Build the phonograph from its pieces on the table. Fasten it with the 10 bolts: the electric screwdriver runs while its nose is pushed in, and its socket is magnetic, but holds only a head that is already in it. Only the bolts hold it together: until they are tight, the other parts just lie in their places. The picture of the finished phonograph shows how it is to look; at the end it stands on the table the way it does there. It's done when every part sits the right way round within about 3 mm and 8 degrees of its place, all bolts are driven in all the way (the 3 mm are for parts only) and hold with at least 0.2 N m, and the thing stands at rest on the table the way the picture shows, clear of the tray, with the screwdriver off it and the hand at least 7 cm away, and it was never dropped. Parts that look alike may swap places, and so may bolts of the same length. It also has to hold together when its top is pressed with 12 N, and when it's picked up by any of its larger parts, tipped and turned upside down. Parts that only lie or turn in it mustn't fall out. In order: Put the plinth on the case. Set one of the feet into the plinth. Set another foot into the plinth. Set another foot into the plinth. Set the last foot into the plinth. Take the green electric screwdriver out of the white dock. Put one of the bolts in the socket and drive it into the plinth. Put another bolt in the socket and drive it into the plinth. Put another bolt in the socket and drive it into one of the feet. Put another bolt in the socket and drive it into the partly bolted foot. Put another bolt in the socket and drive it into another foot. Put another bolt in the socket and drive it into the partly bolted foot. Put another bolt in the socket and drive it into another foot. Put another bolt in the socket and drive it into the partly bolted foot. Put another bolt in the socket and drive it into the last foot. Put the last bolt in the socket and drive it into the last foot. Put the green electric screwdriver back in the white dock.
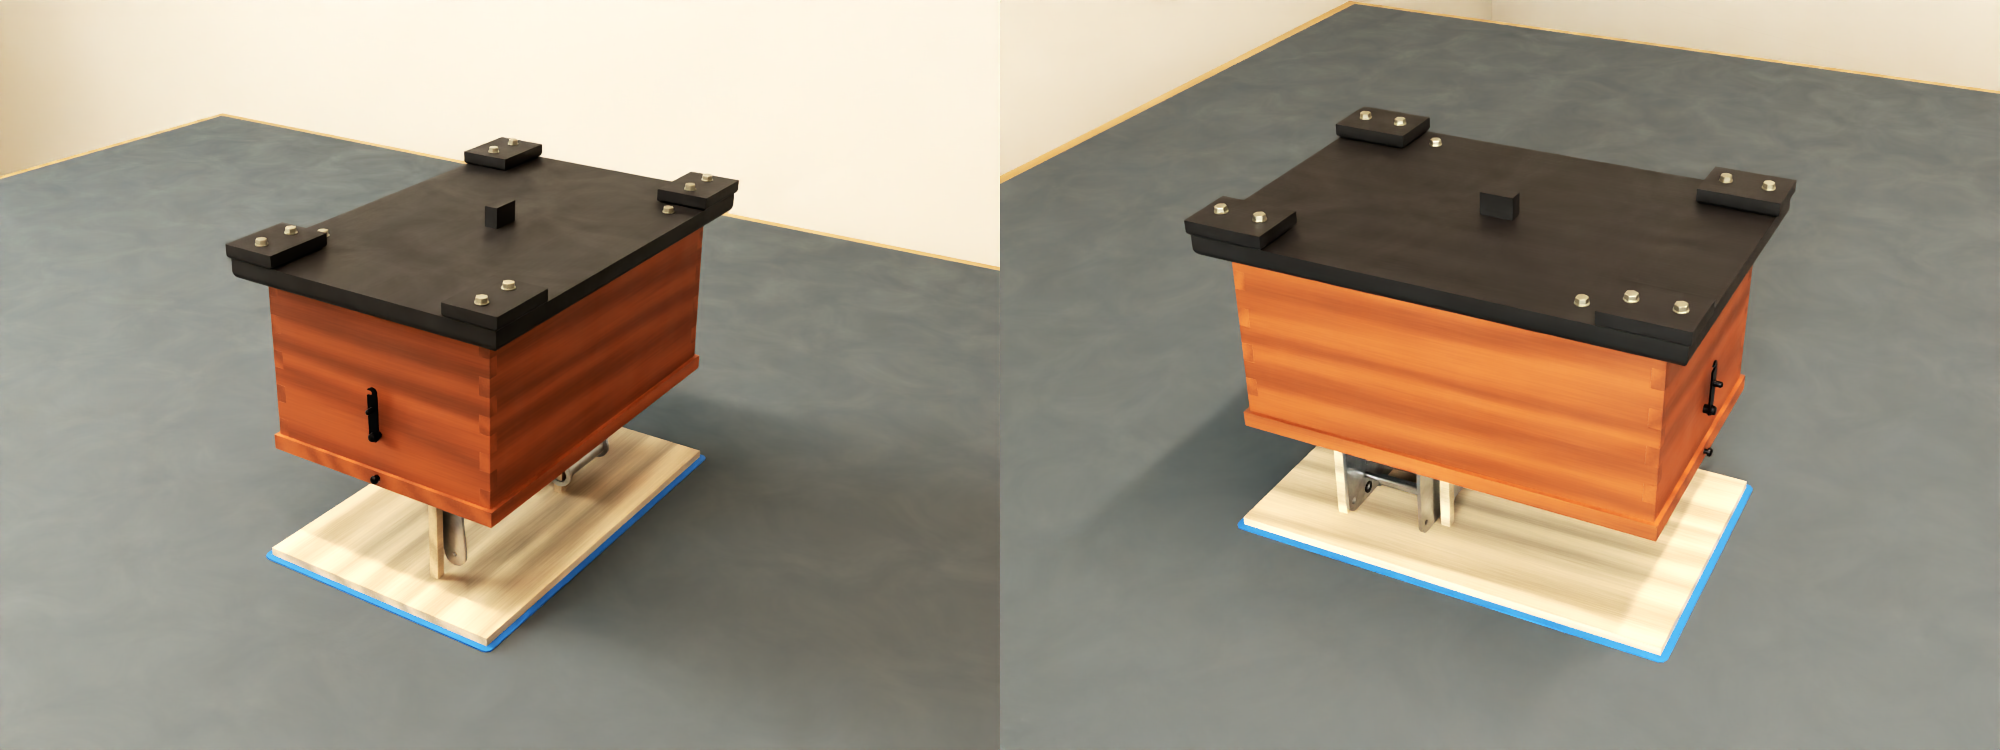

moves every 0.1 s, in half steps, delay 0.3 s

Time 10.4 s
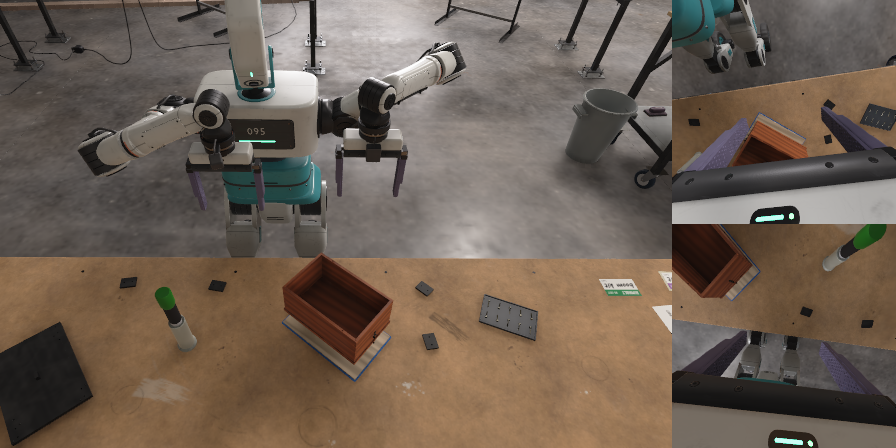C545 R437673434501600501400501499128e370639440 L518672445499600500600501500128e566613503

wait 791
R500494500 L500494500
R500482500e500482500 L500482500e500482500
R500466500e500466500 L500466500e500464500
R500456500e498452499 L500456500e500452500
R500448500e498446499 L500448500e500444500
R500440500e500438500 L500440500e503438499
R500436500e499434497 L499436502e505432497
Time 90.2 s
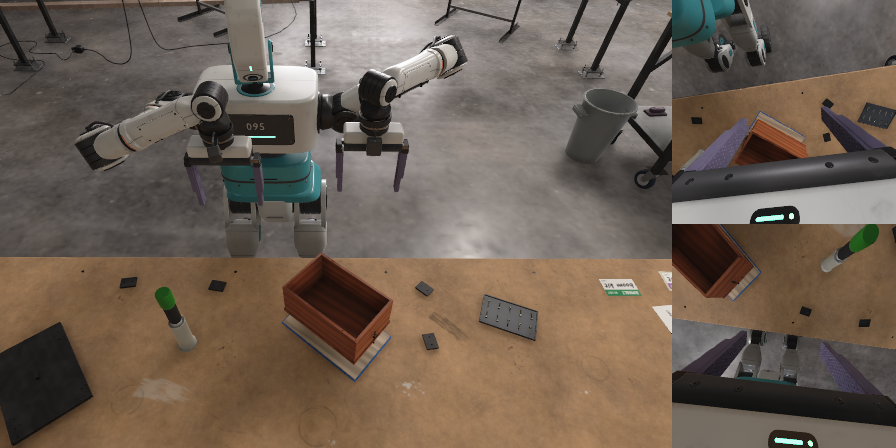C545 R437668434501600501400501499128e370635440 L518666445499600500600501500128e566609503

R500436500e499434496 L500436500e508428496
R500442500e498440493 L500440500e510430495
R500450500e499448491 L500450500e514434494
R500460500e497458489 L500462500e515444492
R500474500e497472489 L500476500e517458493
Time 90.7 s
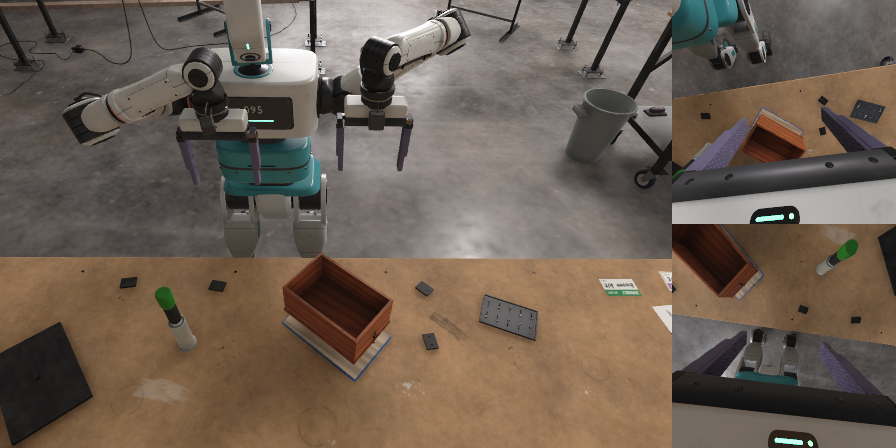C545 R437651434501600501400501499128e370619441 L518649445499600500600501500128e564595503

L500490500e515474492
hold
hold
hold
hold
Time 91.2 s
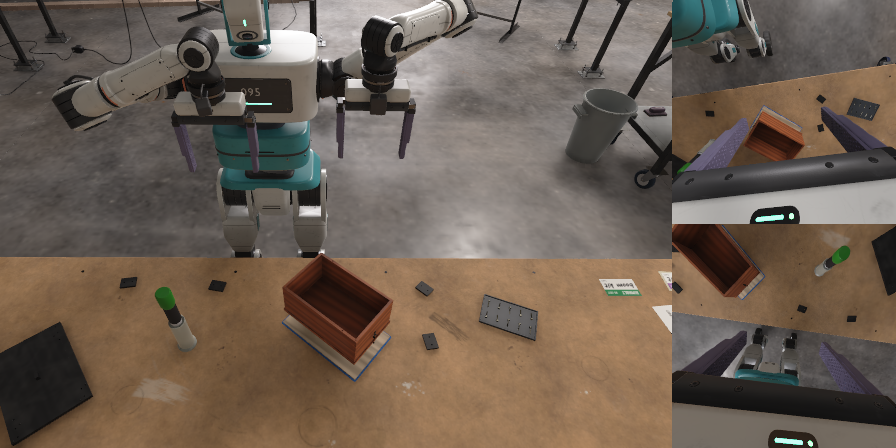C545 R437644434501600501400501499128e370610441 L518642445499600500600501500128e566584503

hold
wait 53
B500500499
R497500501 L497500497 B499500493
R489500501500504500500 L490500493500504500500 B496500483
R479500501500506500500 L480500485500506500500 B493500471
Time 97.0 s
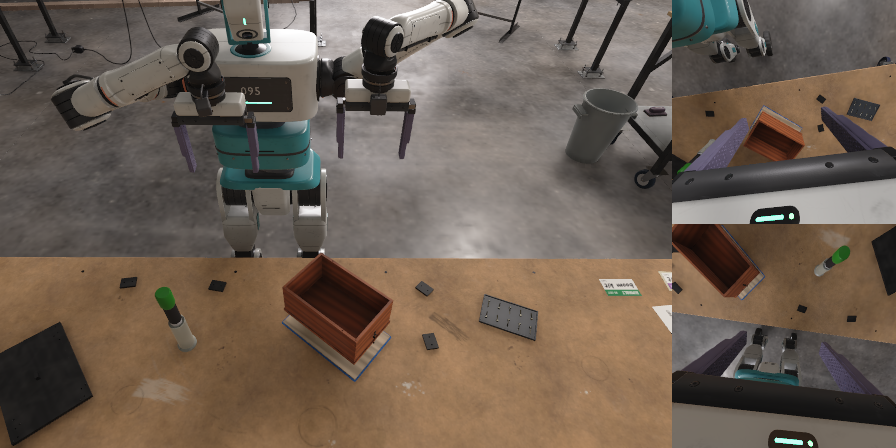C545 R437644434501600501400501499128e369609441 L518642445499600500600501500128e566584503

R471500505500508500500 L473498481500508500500 B491500460
R468500509500510500500 L469498479500510500500 B490501451
R470500509500510500500 L469500479500510500500 B488501442
R474500508500508500500 L473502485500508500500 B486501435
R476498509500506500500 L474500489498508499500 B485501429
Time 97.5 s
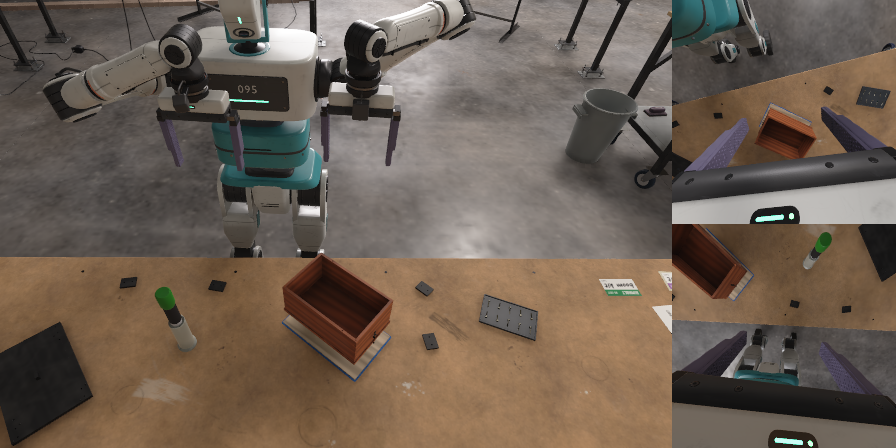C545 R426644438500600501401500511128e359610451 L508642439499600500599501488128e560581492

R480498510500506500500 L475498492497506501500 B484501425
R485500508500506500500 L481500494499504502500 B483501422
R492500506 L488500498500504500500 B483501422
R496500505 L494500500 B484501423
R500500500 L500500500 B485501426
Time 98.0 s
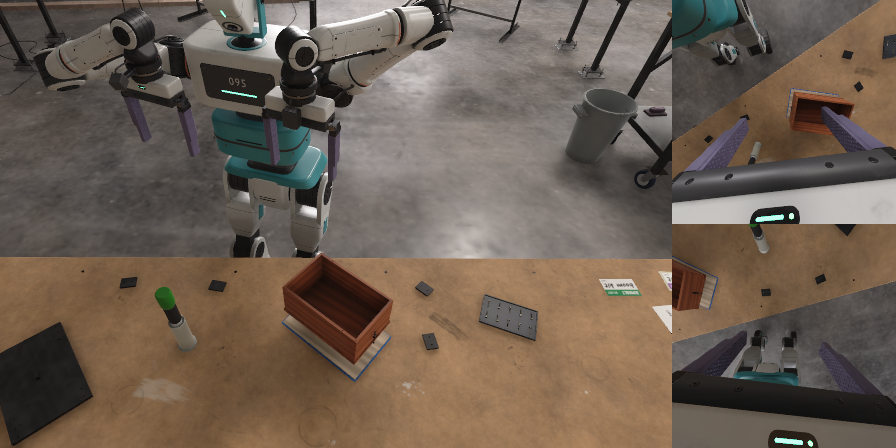C545 R399644457501600500409501542128e338611486 L477642431500600500590500457128e542577468

R504500495 L507500498499498502500 B486501431
R509500492502498501500 L515500499499496502500 B487501437
R512500489500496500500 L521500499500496500500 B488501445
R514500483500494500500 L523500499500494500500 B490500453
R515500480500492500500 L526500498500492500500 B492500463
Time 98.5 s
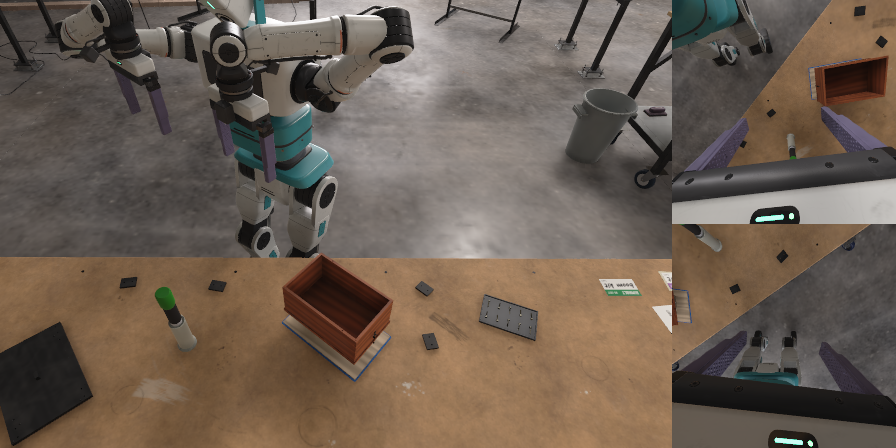C545 R381644482501600500426501567128e331611527 L448642435500600500573500432128e521577452

R516500478500492500500 L531502495500492500500 B494500474
R519500475500490500500 L538502493502490501500 B497500486
R521500473500490500500 L540500494502490501500
R519500475500492500500 L535500495500492500500
R512500481500494500500 L524500497500494500500
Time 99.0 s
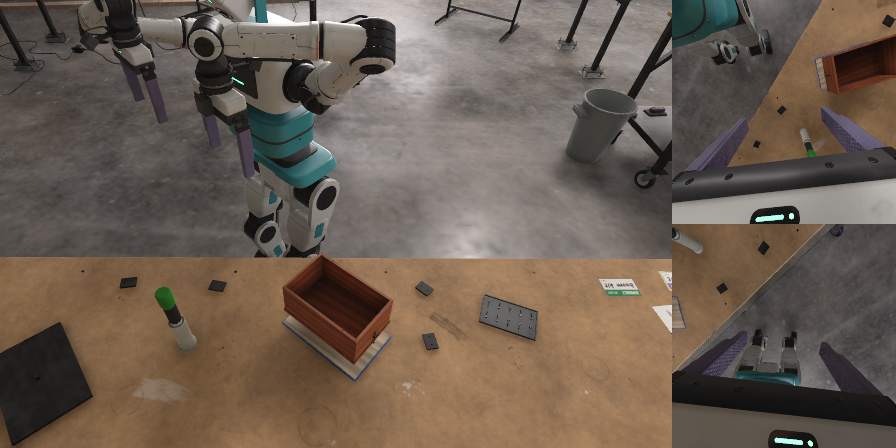C545 R379644494501600500433501575128e336610546 L440642440500600500566500425128e515579446

R507500492 L513500500
L504500499499498497500
hold
L500500500500500500500
hold
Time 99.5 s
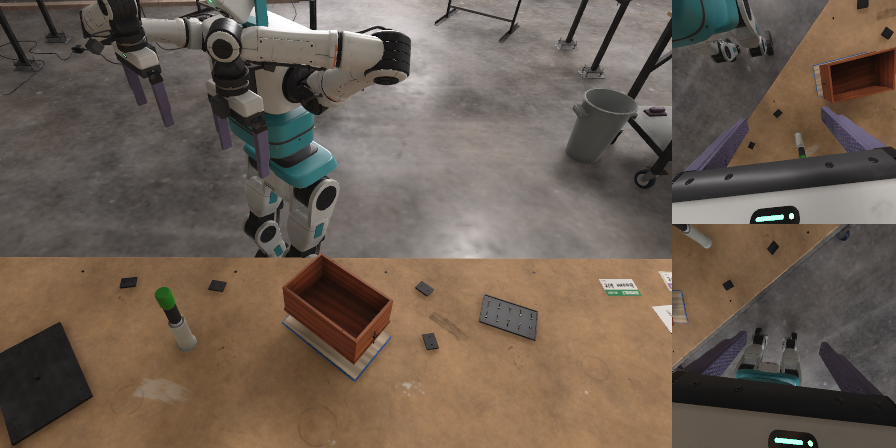C545 R383644489501600500429501570128e339610541 L447642439499600501570501429128e522584445

hold
hold
hold
R499500502 L498500499 B504500495
R496500507500502500500 L489500501500502500500 B512500484
R484500516500506500500 L472500502500506500500 B523499469
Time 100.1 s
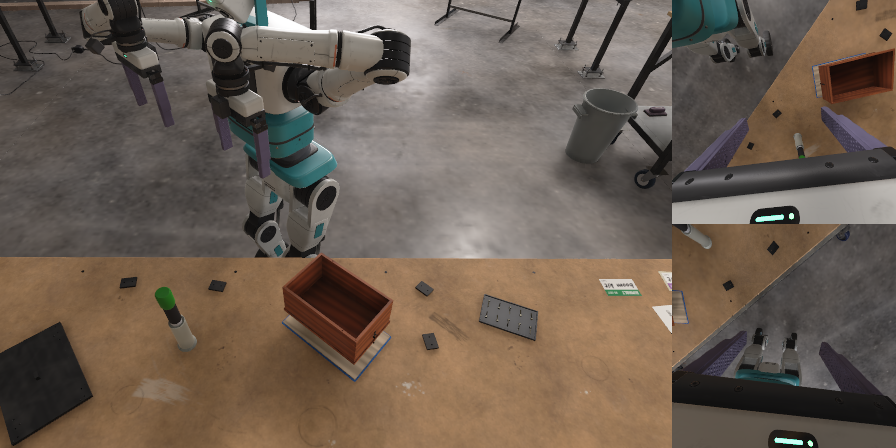C545 R383644489501600500429501571128e339610541 L448642439499600500570501429128e522584446

R474502523501510498500 L457502503501510498500 B533499455
R474502527501512498500 L452502506501512498500 B542498443
R483502528500512500500 L456500505500512500500 B548497435
R488500524500510500500 L467500506500510500500 B552497430
R492500518500506500500 L476500509500506500500 B554497428
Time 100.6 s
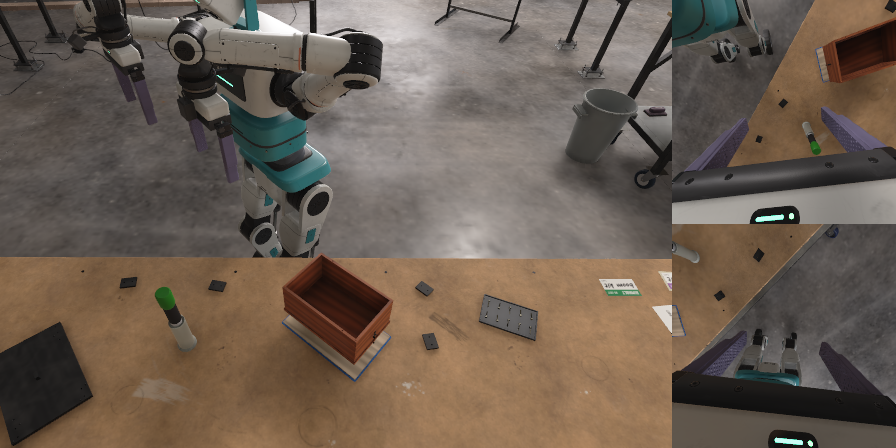C545 R369644493501600500439501579128e331610549 L427642435499600500561501421128e502581434

R496500511500504500500 L486500506499504502500 B553496429
R498500506 L495500503 B549496433
R503500499501498498500 L506498500500498500500 B544497440
R506498489500494500500 L516498495500496500500 B536498450
R505498478502492501500 L524500485501492503500 B527499463
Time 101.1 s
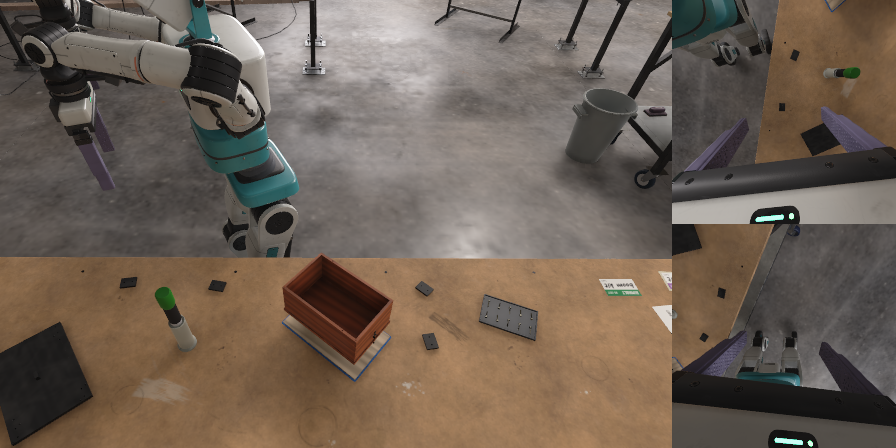C545 R334644505501600499469501595128e312611569 L369642431500600501531501405128e441578411

R505498470502492501500 L534500479501490503500 B516500477
R510498463499490502500 L540498475500488500500
R510498463499488502500 L540498475500488500500
R507500473500490500500 L533500481500492500500
R501500484500494500500 L518500489498496499500
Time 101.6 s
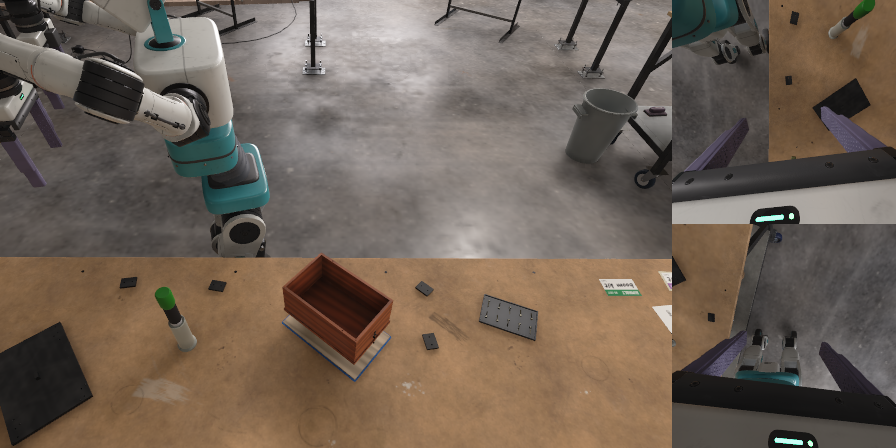C545 R314644511502600500481500598128e304611577 L341642433500600501519501402128e409580401

L504500495498498499500
R498500499 L500500500
hold
R501500498 L501500498
hold
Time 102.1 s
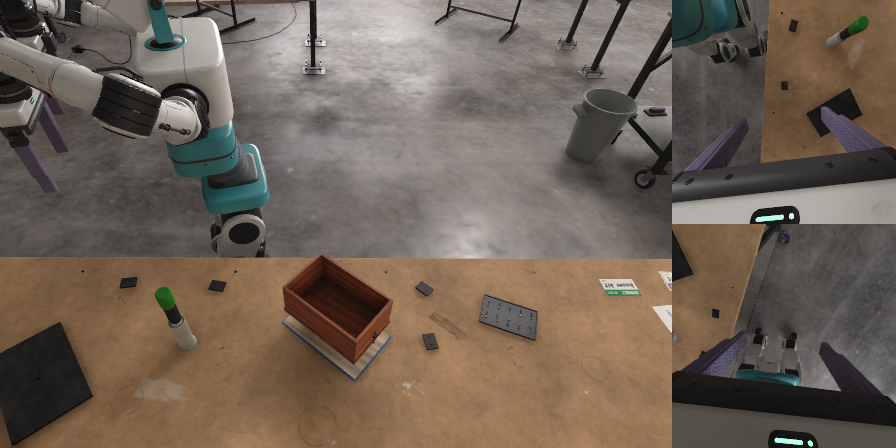C545 R316644505501600500474500596128e304610571 L348642429499600500526501403128e416584398

L500500500
L500500500
hold
hold
hold
hold
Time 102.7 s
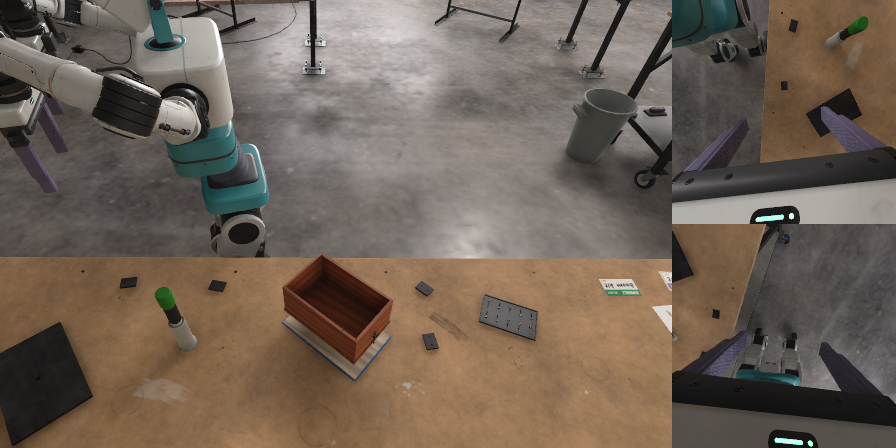C545 R316644505501600500474501596128e304610571 L348642429499600500526501403128e415584398

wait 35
L499498496500498500500
L499496489501494503500
L498494480503488505500
L497492470503482505500e520508496
L496490461502476507500
L496490453505472510500e530516493
L498490442507468511500
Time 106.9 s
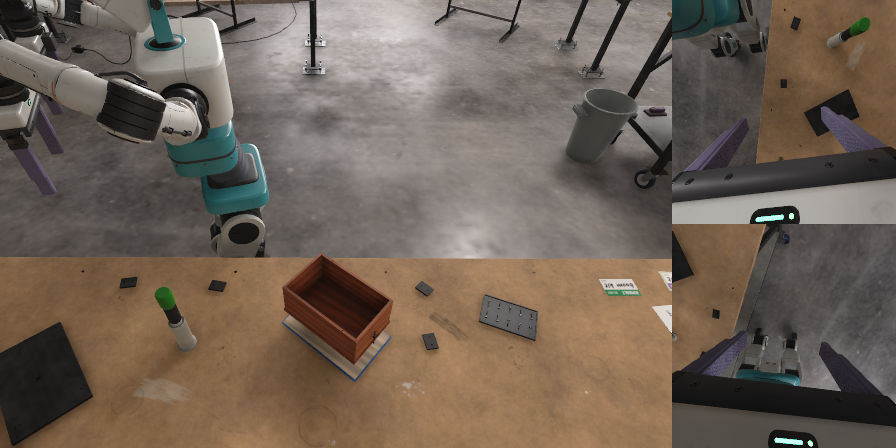C545 R316644505501600500474501596128e304610571 L347641426497600502532502405128e417585397

L500492435508462509500e535526490
L502494429510458509500e537530491
L506498424511456510500e538536487
L509506419513454511500e537544484
L510514417516452509500
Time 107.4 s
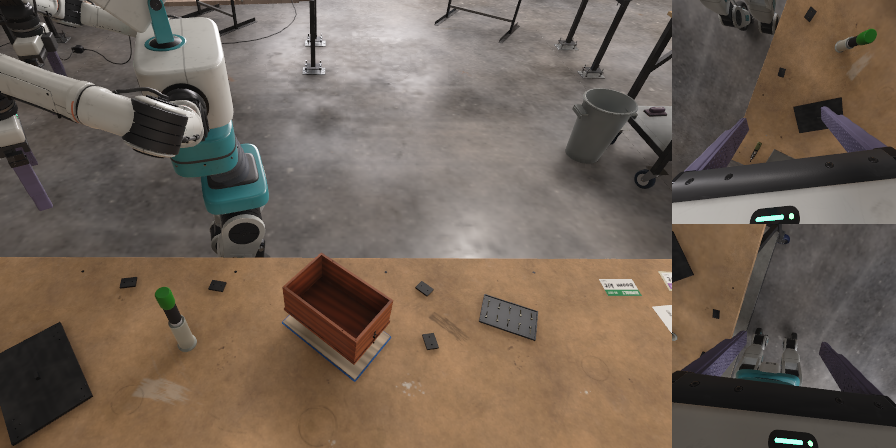C545 R316644505501600500474501596128e304610571 L347639411487599506559512420128e425591395

L509522419519452506500e526554485
L510534423520452504500
L509544427522452503500
L504552434523454499500
L498560442525456495500e492556485
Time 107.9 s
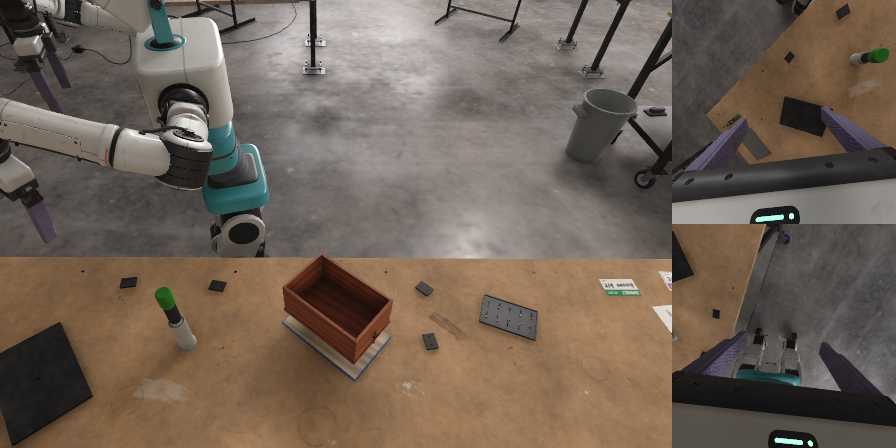C545 R316644505501600500474501596128e304610571 L349642389474596513585529456128e434604390

L490566453523460493500e480564483
L481570462522464490500e469560484
L476572471519466487500
L468568481517470487500e456546488
L464564488514472483500e449538490
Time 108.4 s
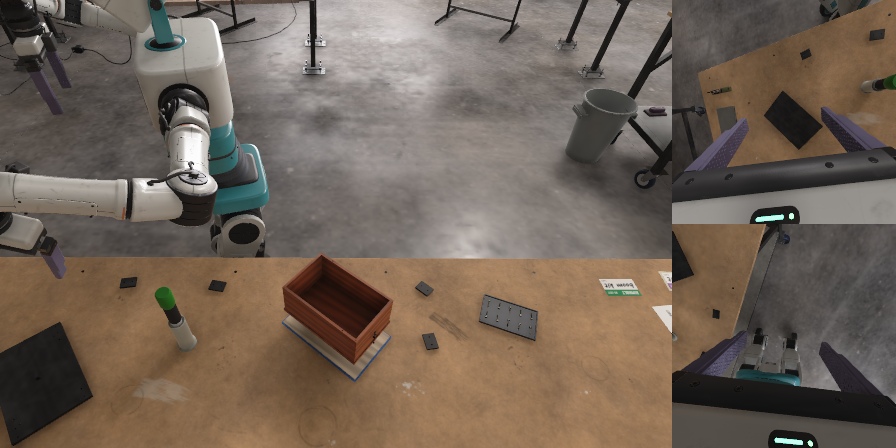C545 R316644505501600500474501596128e304610571 L348657373469592524595532501128e434621386

Re500500500 L459558491510474482500e444526492
L456548494506478481500e441516494
L452538493500476479500e430508494
L450528492497478478500e429494498
L458522493494482479500e439490501
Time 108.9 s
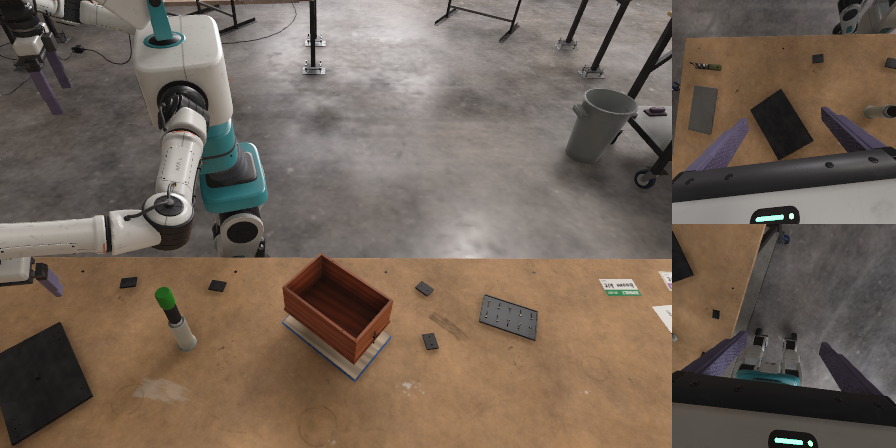C545 R316644505501600500474501596128e304609572 L340675369475592530594517528128e422633383

L464510488491482482500
L467502485486482485500e452482506
Re503504499 L472496483483484486500e458472505
L477488480483484488500
L481480479485484489500e466476508
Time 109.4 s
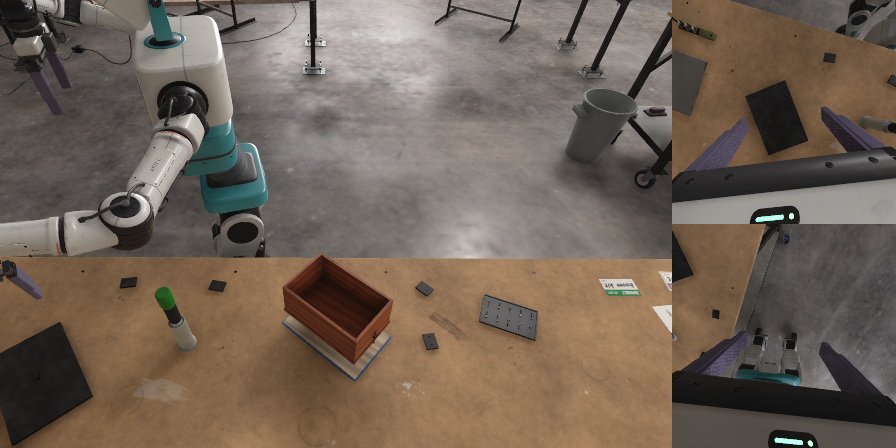C545 R316644505501600500474501596128e304610571 L328681366488597522589501546128e404633382

L483478480486486491500
L488480479485488493500e476472509
L491484482487490494500
L494480486489492494500
L495484488490494497500e490482505
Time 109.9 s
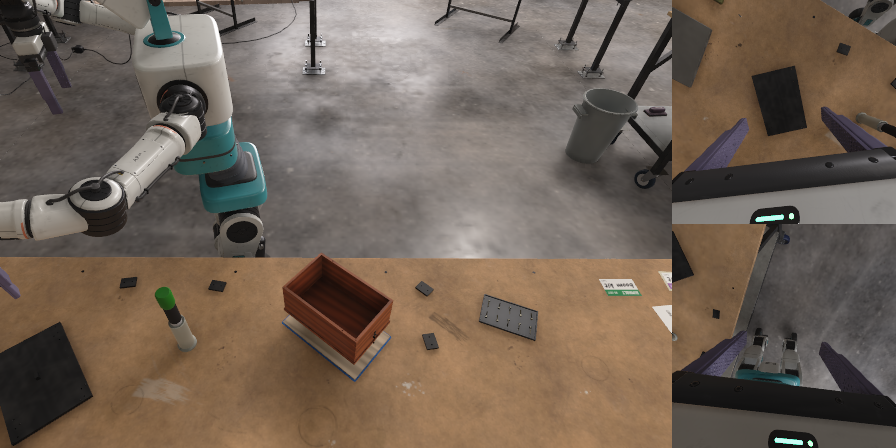C545 R316644505501600500474501596128e304609571 L322676361496600508581499558128e393626384

L498490493494496498500
L499496497
hold
hold
hold
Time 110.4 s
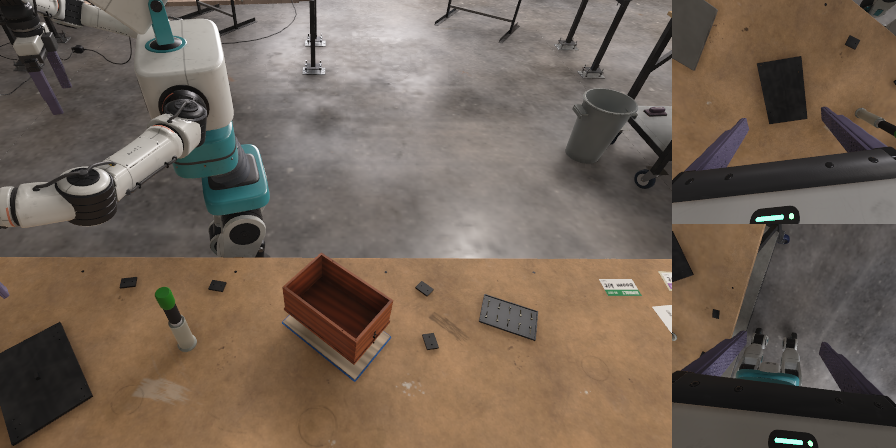C545 R316644505501600500474501596128e304611571 L321672357500600500578500563128e389621386

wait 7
L500500500500500500460
L500510500500500500460
L500524500500500500460
L498548499500500500460
L498568499499500502460
L500584500500500500460
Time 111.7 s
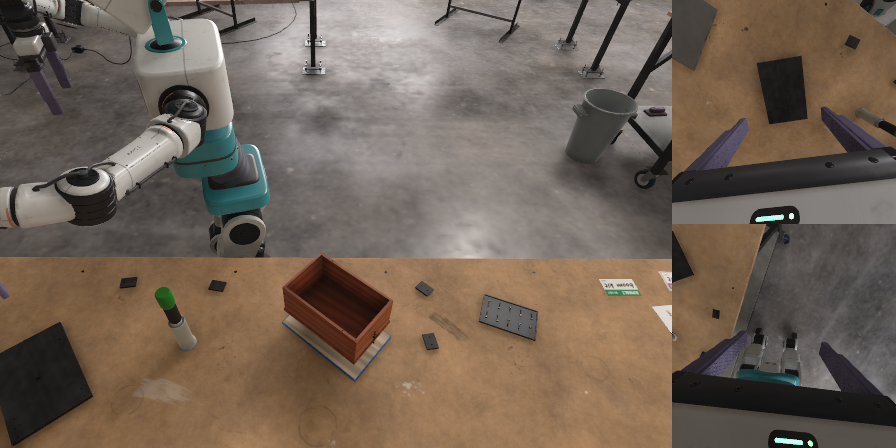C545 R316644505501600500474501596128e304611571 L321673357500600500578500563127e389621386

L500594500500500500460
L501598498500500500478
L503598499
L501598498499500502500
L501600498
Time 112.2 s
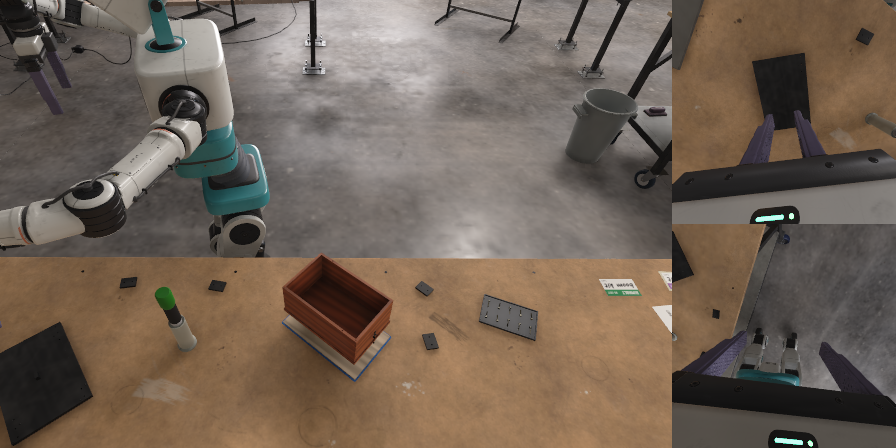C545 R316644505501600500474501596128e304611571 L321693357500600499578500563026e391628385

L500598500
L499594502
L499578502
L497562501
L497540501
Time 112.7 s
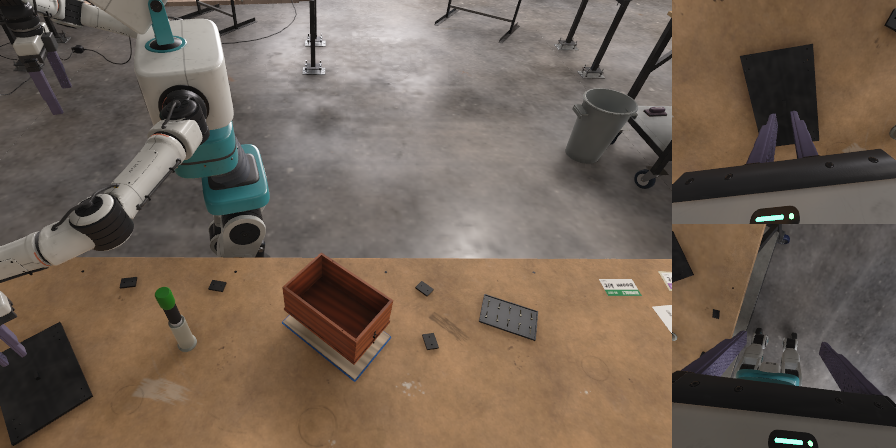C545 R316644505501600500474501596128e304611571 L321720357500600499578500563024e390637385

L499524502
L500510500
hold
hold
hold
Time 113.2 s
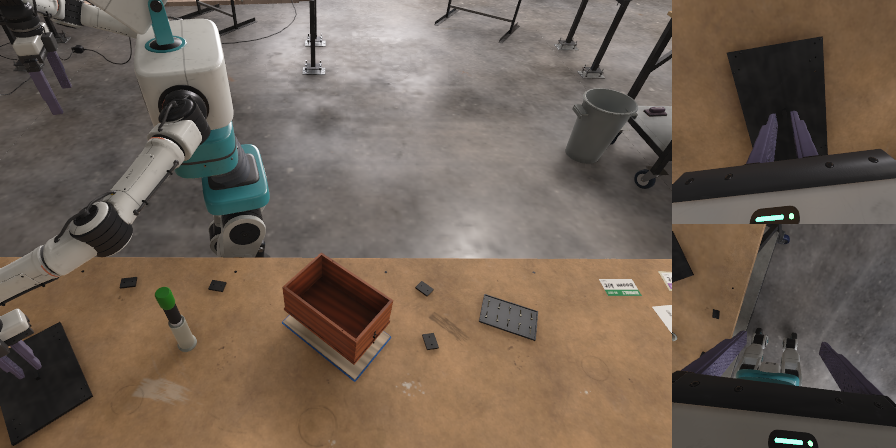C545 R316644505501600500474501596128e304611571 L321735357500600499577501563024e387643387

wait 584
L501506498
L501516498
L501526498
L500530500
L502528501
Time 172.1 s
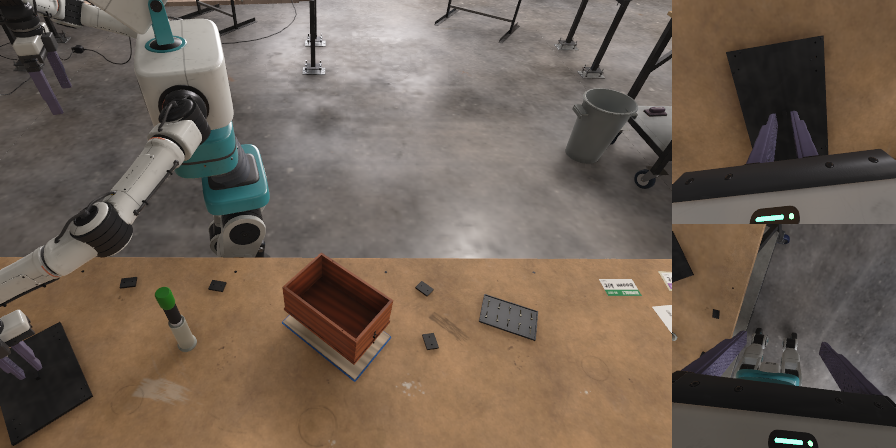C545 R316644505501600500474501596128e304611571 L321736357499600499577501563024e387644387

L503520499500500500476e492502504
L502512501
L500506500
hold
L500502500
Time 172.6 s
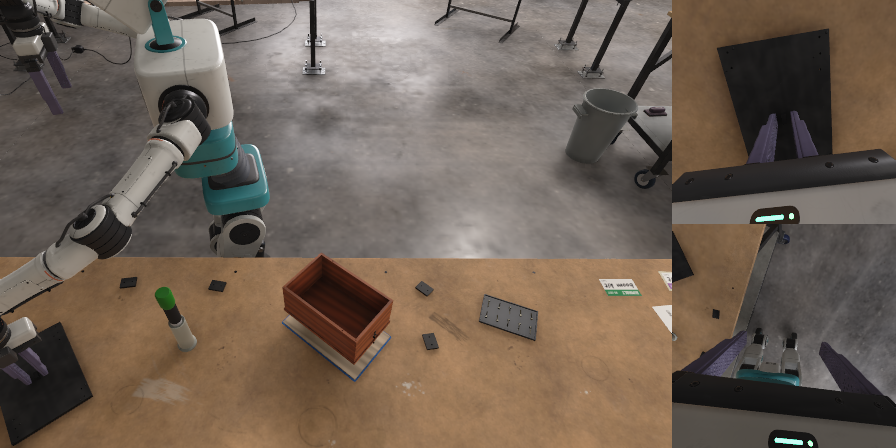C545 R316644505501600500474501596128e304610571 L321742357500600500577501563024e385646388

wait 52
L500498500
L500492500
L500478500
L498462499
L499448504
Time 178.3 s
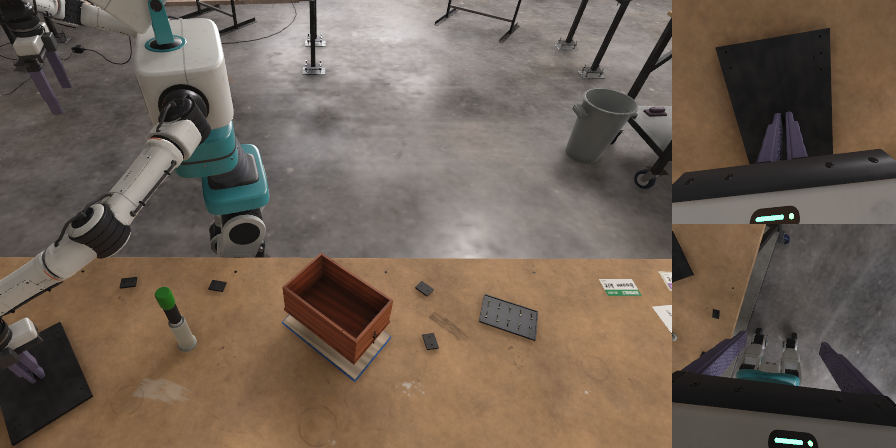C545 R316644505501600500474501596128e304610571 L321743357499600500577501563007e384646388

L502442513
L499438529
L497436547
L494436565
L493438580
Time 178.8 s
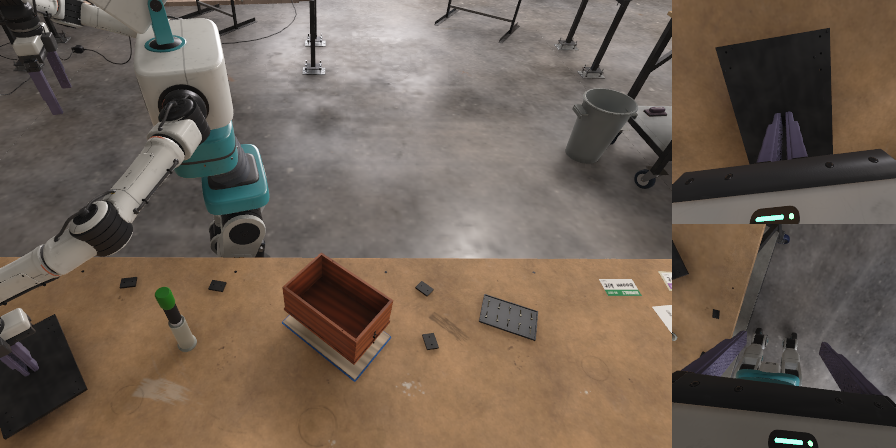C545 R316644504501600500474501596128e304610571 L321733359500600499577501563007e388642386

L494438584
L496438583
L496438583
L497438581
L495438580
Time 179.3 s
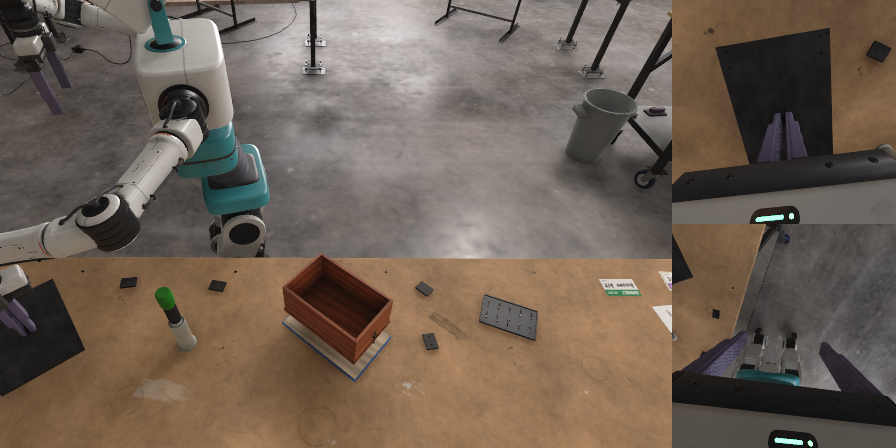C545 R316644505501600500474501596128e304610571 L320716376499600499577501563007e394635384

L496438578e484476503
L496436578
L495436580
L495436580
L495436580
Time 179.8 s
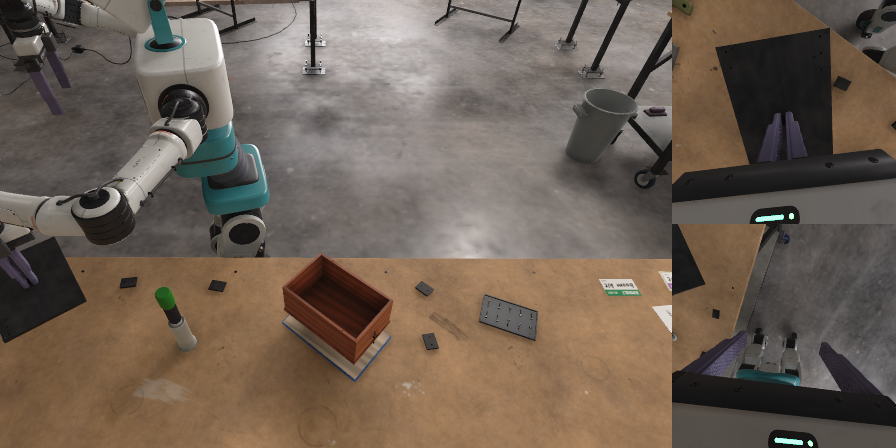C545 R316644504501600500474501596128e304610571 L319700398499600499577501563007e393630384

L496440577e466472514
L497446568500500500500
L496458551
L495470534
L496484518
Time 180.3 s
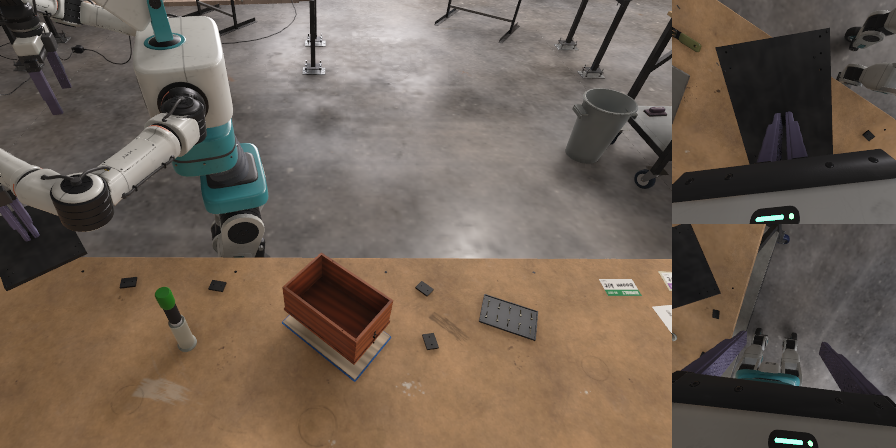C545 R316644505501600500474501596128e304610571 L317683419500600499577501563007e385624387

L498492506
hold
hold
hold
B498500498
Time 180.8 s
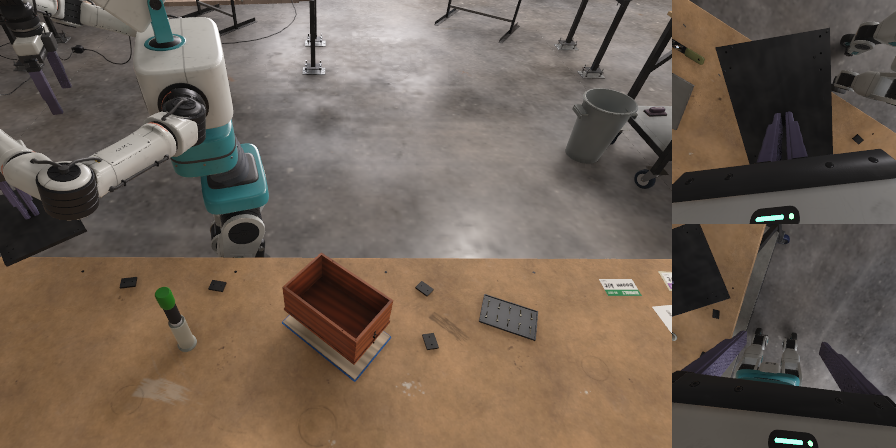C545 R316644505501600500474501596128e304610571 L316676428500600499577501563007e380621389

R500500506500502500500 L496500505500502500500 B488500489
R498500518500506500500 L486498518500504500500 B473501475
R502498534499508502500 L476494534499508502500 B459501462
R504496541499510502500 L474492542499512502500 B449502452
R501498536500510500500e505496535 L475496538499510502500 B443502448
R501500521 L483498526499506502500 B444503448
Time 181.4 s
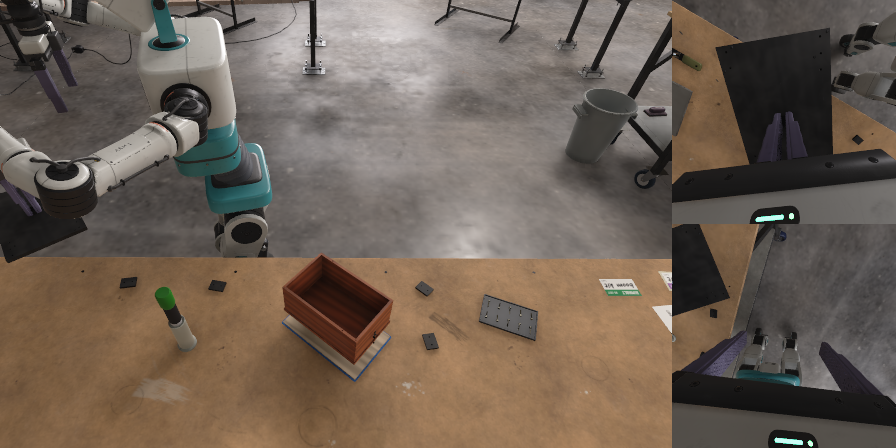C545 R319644510502600500479500598128e311610578 L316677433500600500580500560007e379621392

R502498507500502500500 B449503453
R498498493500500500500 L501498492 B459502461
R496502480500496500500 L508500475501496498500 B473501474
R493502468501492498500 L514502463501490498500 B489500489
R488502460501488498500 L520502452501488498500 B496500503
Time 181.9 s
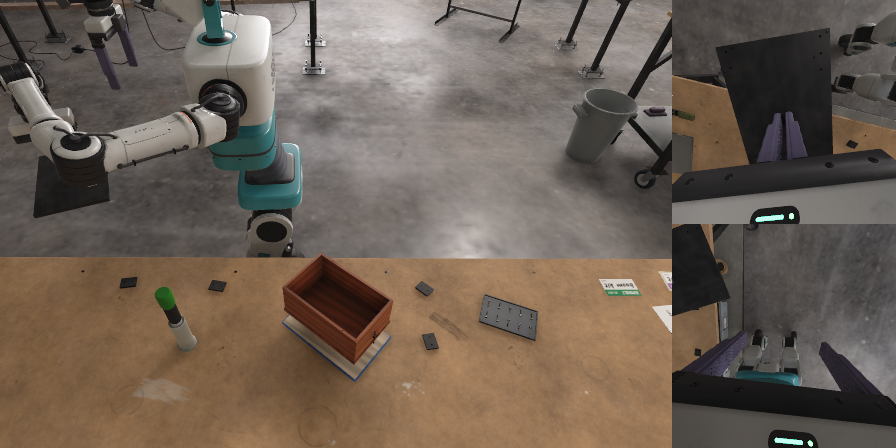C545 R349644539501600499504501600128e353610607 L326676466499600499593502537007e377620411

R488502458502488501500 L520502450500488500500 B492500515
R498500461502488501500 L527498454500488500500 B482500525
R507496465499488502500 L532494458500490500500 B472499535
R504498468499490502500 L529494461500492500500 B465498545
R502500469499492502500 L528496467500492500500 B459498553
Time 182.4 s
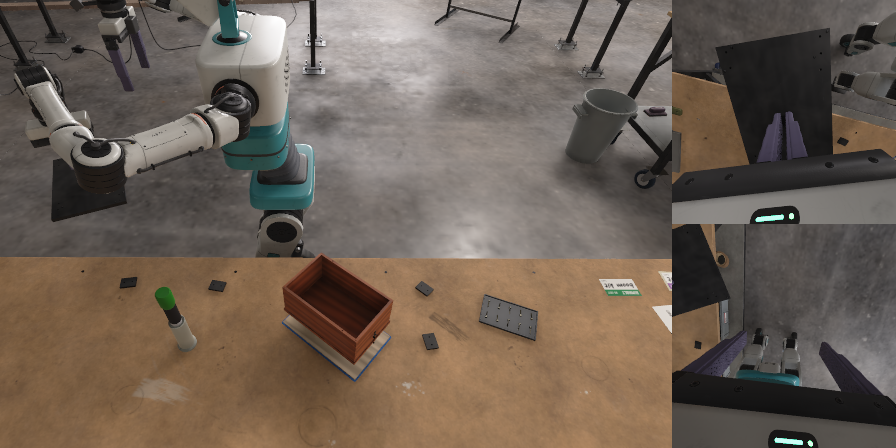C545 R356644534502600499499501600128e363609602 L337677459500600499591501542007e390621406

R504500470500492500500 L526498471500492500500 B453498561
R507498473500492500500 L526498473500492500500 B448497567
R509498478499494502500 L526496477500492500500 B445496572
R507498483497494501500 L522496484498494499500e525496493 B442496576
R504500487 L516498488498496499500 B441496579
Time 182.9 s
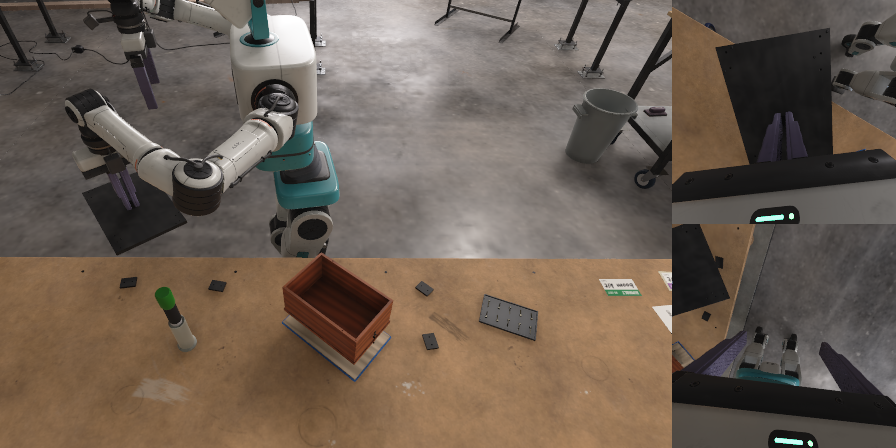C545 R377644511502600500472500596128e371609578 L379676434500600499577501564007e442623394

R505500491500498500500 L513498494 B440495579
R503500497500498500500 L507498498500498500500 B441495578
B442496576
R496500505 L494496504 B445496573
R494500506498502499500 L489498503501502498500 B449497567
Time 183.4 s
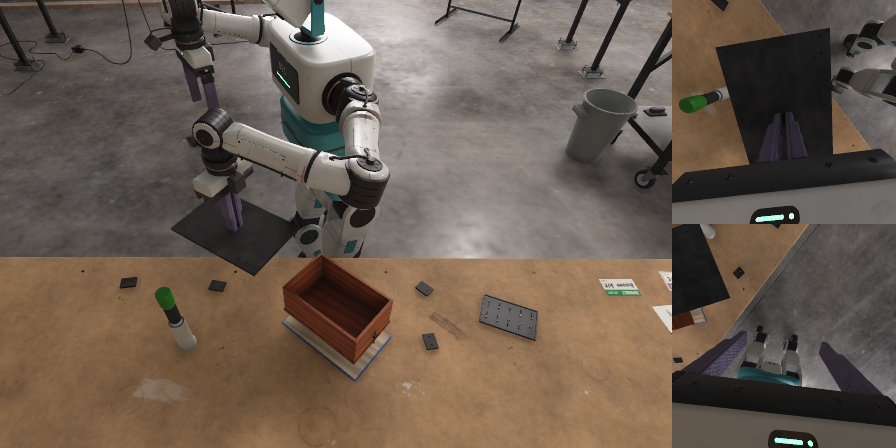C545 R419644491501600501442500582128e392608555 L446676419500600499551501586007e518623403

R490500511500504500500 L481498507501504498500 B455497561
R485500514500506500500 L474498508498506499500 B461498553
R482502515500506500500 L468498507498506499500 B467499544
R479502519500508500500 L465498505500508500500 B473499535
R477500520500508500500 L461498504502508501500 B481499525
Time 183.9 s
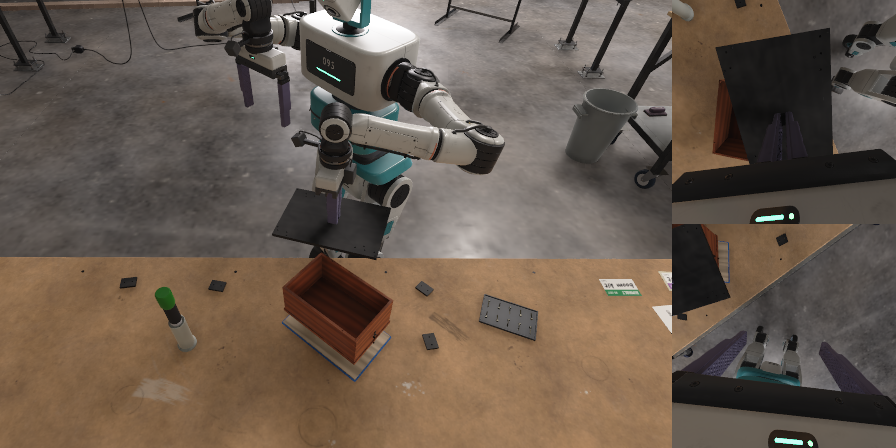C545 R457644491501600501423500564128e415608544 L501676427500600499527501596007e575623429

R477500520501508498500 L458498507500508500500 B489500514
R475502519501510498500 L454500506500510500500
R477502518500510500500 L459500504500510500500
R485500514500506500500 L472498503500506500500
R493500510 L486498504
